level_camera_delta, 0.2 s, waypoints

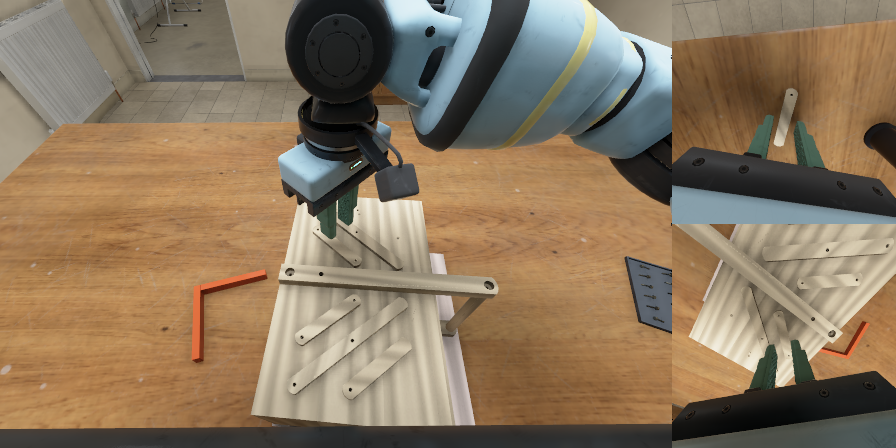R 1 279 227, 0 100 0, -70 0 -71, 21. L -752 474 140, 0 100 0, 30 0 96, 30. Base. Camera 500, 0 78 62, 100 0 0

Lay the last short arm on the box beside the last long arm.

R500500500500500500500 L500509500500500500500 B500500500
